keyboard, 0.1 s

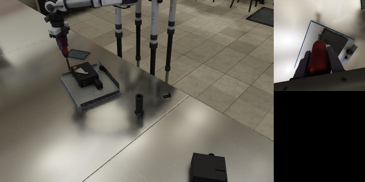R -400 627 1130, 2 100 2, 39 -2 92, 35. Base. Camera 856, 0 64 77, 100 0 0

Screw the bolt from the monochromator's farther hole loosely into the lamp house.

> f4 x10
